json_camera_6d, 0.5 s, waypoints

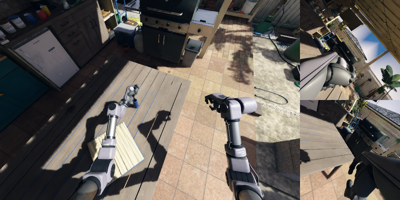R 384 34 702, 0 50 87, -18 -85 49, 5, tips 15 32 108, 22 61 109, 5 44 74, -11 41 66, -27 37 59. L -64 -87 742, 93 -35 7, 35 84 -41, 0, tips 35 -63 103, 21 -37 69, 5 -36 68, -11 -33 63, -26 -33 57. Base. Head 0 60. Camera 1613, 0 -50 -87
{"right": {"position": [0.384, 0.034, 0.702], "rotation": [-0.984, 0.152, -0.092, -0.177, -0.854, 0.489], "gripper": 0.005, "thumb": [0.015, 0.032, 0.108], "index": [0.022, 0.061, 0.109], "middle": [0.005, 0.044, 0.074], "ring": [-0.011, 0.041, 0.066], "little": [-0.027, 0.037, 0.059]}, "left": {"position": [-0.064, -0.087, 0.742], "rotation": [-0.085, -0.406, -0.910, 0.349, 0.843, -0.409], "gripper": 0.000, "thumb": [0.035, -0.063, 0.103], "index": [0.021, -0.037, 0.069], "middle": [0.005, -0.036, 0.068], "ring": [-0.011, -0.033, 0.063], "little": [-0.026, -0.033, 0.057]}, "base": [0.000, 0.000, 0.000], "head": [-0.002, 1.048]}

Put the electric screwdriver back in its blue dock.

{"right": {"position": [0.384, 0.034, 0.702], "rotation": [-0.984, 0.151, -0.092, -0.177, -0.854, 0.489], "gripper": 0.005, "thumb": [0.015, 0.032, 0.108], "index": [0.022, 0.060, 0.109], "middle": [0.005, 0.044, 0.073], "ring": [-0.011, 0.041, 0.066], "little": [-0.027, 0.037, 0.059]}, "left": {"position": [-0.062, -0.067, 0.778], "rotation": [-0.079, -0.408, -0.910, 0.347, 0.844, -0.409], "gripper": 0.000, "thumb": [0.034, -0.065, 0.102], "index": [0.018, -0.045, 0.057], "middle": [0.010, -0.043, 0.058], "ring": [-0.008, -0.045, 0.055], "little": [-0.025, -0.042, 0.049]}, "base": [0.000, 0.000, 0.001], "head": [-0.002, 1.048]}
